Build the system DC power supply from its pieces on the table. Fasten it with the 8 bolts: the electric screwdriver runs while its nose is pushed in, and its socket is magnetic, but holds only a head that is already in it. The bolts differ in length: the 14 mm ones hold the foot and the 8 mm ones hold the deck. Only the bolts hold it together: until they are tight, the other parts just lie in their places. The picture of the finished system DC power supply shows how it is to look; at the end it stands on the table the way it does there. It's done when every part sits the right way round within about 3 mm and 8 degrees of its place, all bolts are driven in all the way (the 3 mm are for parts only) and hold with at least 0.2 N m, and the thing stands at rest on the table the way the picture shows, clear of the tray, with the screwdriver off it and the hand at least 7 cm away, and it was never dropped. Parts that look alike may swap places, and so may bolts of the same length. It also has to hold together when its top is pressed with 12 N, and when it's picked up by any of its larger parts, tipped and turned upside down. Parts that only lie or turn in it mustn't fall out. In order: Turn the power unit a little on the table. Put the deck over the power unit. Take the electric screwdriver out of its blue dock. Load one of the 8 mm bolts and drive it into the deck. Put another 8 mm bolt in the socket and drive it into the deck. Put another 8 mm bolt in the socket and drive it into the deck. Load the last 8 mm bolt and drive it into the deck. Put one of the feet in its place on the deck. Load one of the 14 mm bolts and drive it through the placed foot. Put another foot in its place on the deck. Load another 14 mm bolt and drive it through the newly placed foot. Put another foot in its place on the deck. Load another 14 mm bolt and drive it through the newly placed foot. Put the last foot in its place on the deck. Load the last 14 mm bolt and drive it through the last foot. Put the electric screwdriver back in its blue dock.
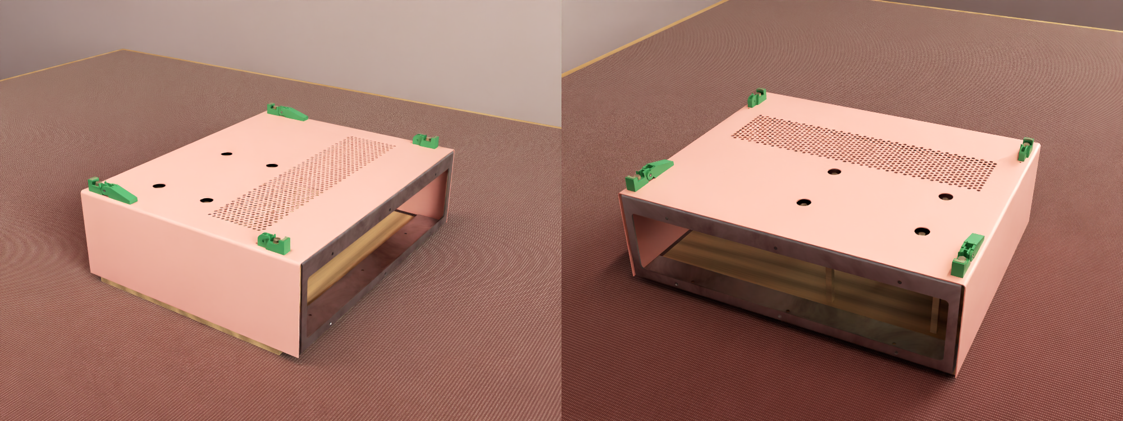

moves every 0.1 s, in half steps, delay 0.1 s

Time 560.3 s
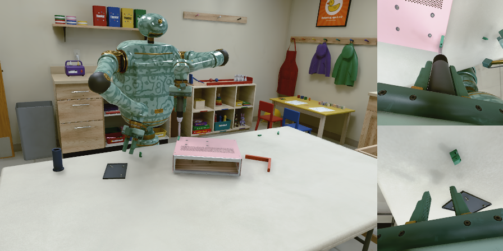C517 R427640576477592469581501441039e404548547 L491588596499600501400499507033e543522645

hold
hold
hold
hold
hold
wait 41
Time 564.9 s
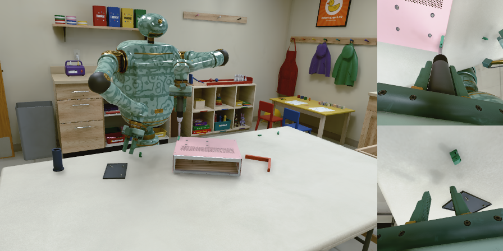C517 R427640576477592469581501441039e404548547 L491588596499600501400499507033e543522645

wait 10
R500498500 L498504501
R502494499 L498500501
R503488498 L498494501
R508480494500498500500 L501486502
R519478489500496500500 L506480505
R535480480500494500500 L515472514
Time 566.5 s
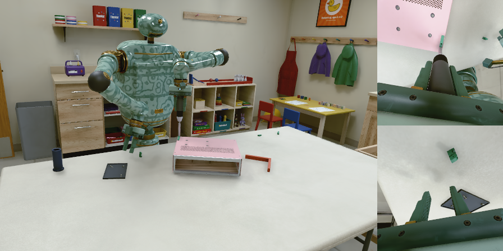C517 R429637575477592469582501442039e405545546 L491587596499600500400499507033e544520645

R547486476500492500500 L529476526
R558496480500484500500 L545482539
R558502498500478500500 L559486546
R546504523500476500500 L568492552
R527504544500478500500 L573494553
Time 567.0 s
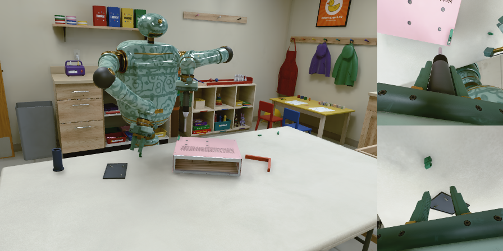C517 R442635572481592466589501454039e414543547 L502582605499600500400499507033e554518658

R507506557500480500500 L575494552
R492508557500486500500 L574492550
R486514545500490500500 L573490553
R485516531 L573490556
R490514517 L572492559
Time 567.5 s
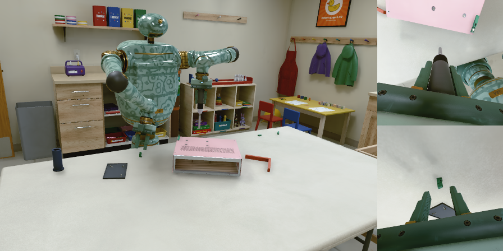C517 R442638585486592464594501467039e424548551 L522581619499600500400499507033e565519680

R495510506e510504503 L574494560
L575492559
L573490556
L564488550
L548490542
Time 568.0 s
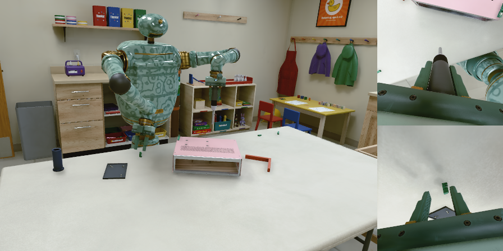C517 R441640586486592464594501466039e425549551 L541579634499600500400499507033e568522703

L531492529
L517494517
hold
hold
hold
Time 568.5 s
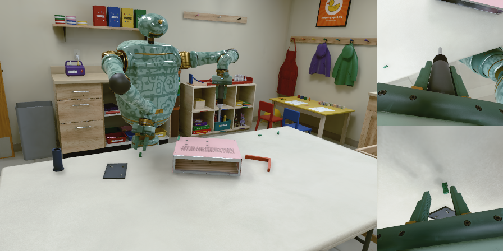C517 R441640586486592464594501466039e425549551 L547578639499600500400499507033e568522709

L500496500
hold
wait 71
R502498499500498500500
R505494496502494499500
R521488492506484501500
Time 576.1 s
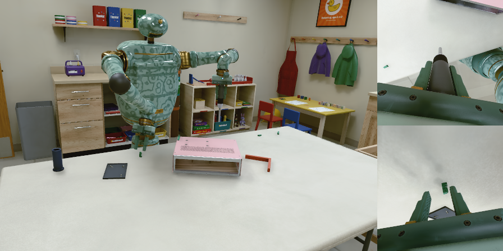C517 R442639586487592464595501468039e425548551 L547578639499600501400499507033e568522709

R541482485510474503500
R560478481512460503500
R570476481515448504500
R573476489517438503500
R572476497517434503500
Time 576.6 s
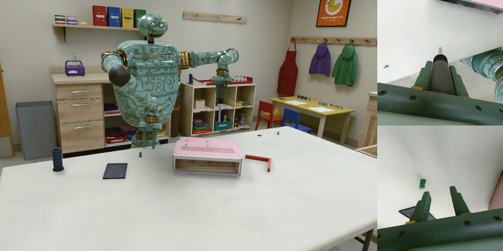C517 R457634582497596472599506508039e426537550 L547578639499600501400499507033e568522709

R566474506516434501500
R563470511512432499500
R559470516509432496500
R555472522508432494500
R550474525507432493500
